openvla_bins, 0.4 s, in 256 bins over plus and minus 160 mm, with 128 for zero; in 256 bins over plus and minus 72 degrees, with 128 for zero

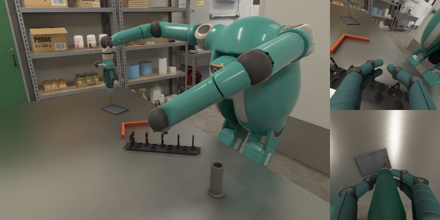R -322 -151 1397, -1 93 35, -56 -30 77, 26, tips 0 -22 145, 12 20 146, -12 21 146. L 4 58 953, 9 12 99, 97 -24 -5, 8, tips 0 13 146, 12 -12 147, -12 -12 146. Base. Camera 1259, -2 -93 -36

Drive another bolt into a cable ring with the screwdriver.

130 129 124 127 100 118 22 128 128 128 128 128 128 128 128 128 128 128 128 128 128 128 17 128 128 128 128 128 128 128 128 128 128 128 128
